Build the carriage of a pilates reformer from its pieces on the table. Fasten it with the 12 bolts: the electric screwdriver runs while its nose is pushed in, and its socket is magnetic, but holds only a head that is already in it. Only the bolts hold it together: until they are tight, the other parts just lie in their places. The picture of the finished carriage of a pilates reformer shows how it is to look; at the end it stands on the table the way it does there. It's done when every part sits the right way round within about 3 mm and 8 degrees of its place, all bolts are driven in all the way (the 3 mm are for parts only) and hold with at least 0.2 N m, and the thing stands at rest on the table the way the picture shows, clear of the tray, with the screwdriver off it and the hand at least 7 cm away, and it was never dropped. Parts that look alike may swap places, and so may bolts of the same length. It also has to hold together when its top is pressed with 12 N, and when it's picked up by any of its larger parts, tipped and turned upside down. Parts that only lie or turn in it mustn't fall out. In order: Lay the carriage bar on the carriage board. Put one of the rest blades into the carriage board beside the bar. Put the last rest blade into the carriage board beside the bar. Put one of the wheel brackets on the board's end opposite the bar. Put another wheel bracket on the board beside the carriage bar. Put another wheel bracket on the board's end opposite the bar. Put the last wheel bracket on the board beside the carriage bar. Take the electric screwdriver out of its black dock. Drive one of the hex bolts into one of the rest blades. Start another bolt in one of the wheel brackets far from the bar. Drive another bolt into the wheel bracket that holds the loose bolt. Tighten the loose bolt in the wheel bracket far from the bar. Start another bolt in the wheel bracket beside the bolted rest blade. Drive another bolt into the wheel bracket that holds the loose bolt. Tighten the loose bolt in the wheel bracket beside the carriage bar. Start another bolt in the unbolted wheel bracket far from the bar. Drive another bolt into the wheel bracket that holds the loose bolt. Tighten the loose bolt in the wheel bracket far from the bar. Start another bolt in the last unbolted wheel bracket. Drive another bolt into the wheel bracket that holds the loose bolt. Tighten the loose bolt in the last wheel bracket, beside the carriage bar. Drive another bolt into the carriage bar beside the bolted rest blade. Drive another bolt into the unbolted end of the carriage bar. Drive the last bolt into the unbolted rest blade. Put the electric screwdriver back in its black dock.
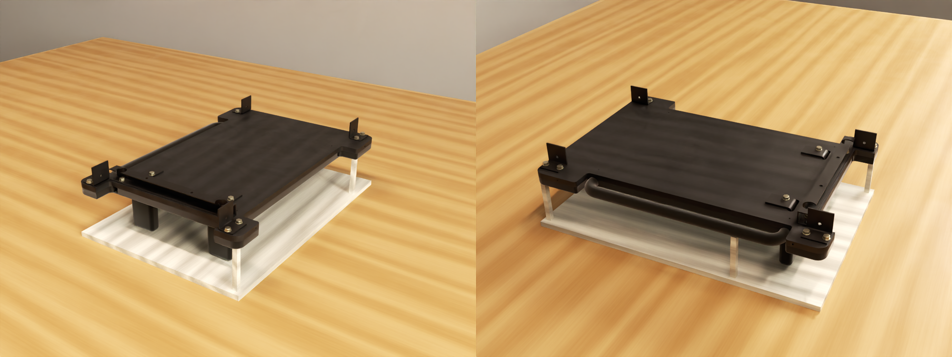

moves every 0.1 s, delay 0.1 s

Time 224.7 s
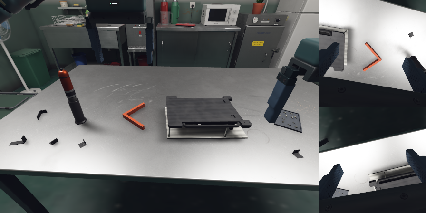C534 R559545306501600500400501504110e617524273 L474532347500600500400500504110e419510306 E503534

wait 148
R500498500 L500498500
R500493500e500493500 L500493500e500493500
R500486500e500485500 L500485500e500485500
R500479500e500478500 L500479500e499478500
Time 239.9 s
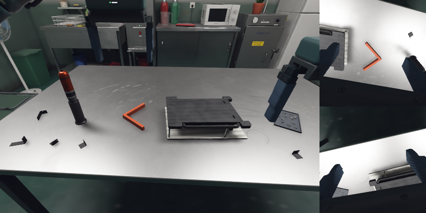C534 R559545306501600500400501504110e617523273 L474532347500600500400500504110e419509306 E503534

R500474500e500474500 L500475500e499474500
R500470500e500470500 L500471500e499470501
R500468500e501467500 L500468500e499468501
R500467500e501466501 L500467500e498466503
